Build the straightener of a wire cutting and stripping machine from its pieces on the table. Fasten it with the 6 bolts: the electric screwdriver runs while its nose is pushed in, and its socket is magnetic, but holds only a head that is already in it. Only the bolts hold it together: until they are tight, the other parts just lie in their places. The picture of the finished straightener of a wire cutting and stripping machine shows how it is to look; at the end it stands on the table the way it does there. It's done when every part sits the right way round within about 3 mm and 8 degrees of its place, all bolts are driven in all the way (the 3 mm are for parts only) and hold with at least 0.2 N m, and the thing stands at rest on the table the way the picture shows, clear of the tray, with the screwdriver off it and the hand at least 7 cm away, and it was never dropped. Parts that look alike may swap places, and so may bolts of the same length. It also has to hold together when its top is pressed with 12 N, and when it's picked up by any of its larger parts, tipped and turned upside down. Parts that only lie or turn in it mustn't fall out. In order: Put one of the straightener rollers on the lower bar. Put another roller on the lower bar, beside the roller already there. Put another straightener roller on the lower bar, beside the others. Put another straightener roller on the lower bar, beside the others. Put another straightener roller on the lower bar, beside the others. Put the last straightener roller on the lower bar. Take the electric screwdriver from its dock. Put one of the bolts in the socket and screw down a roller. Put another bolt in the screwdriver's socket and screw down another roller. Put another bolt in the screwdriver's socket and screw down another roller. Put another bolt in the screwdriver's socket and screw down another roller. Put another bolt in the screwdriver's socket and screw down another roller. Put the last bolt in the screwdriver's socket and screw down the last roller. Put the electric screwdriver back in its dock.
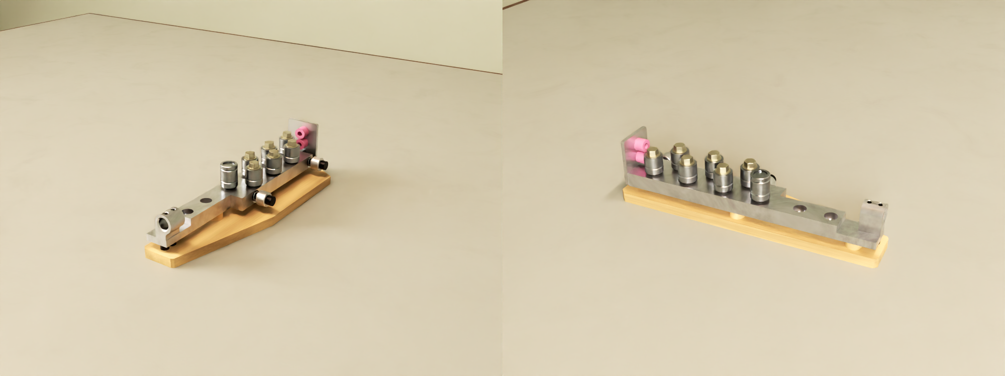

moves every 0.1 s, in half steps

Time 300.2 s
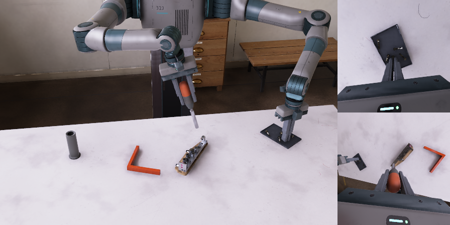C535 R518699549527596505404528496035e424647583 L623758567500600500591500542004e656657638

R498496504 L452416491506466502500
R498498504 L422416484514454508500
L401428479524448517500
R498502502 L387446477533446527500
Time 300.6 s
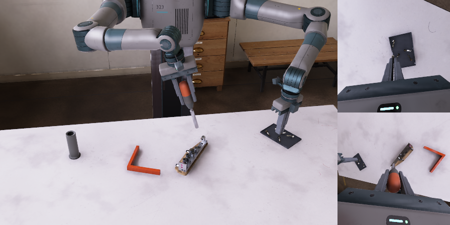C535 R518699549527596504404528496035e424647583 L612747565494600507579500562004e654653634

L379458475539448535500
R500500504 L375468476541450543500e442520422
R500500504 L373474476541452549500
L371478476537454553500
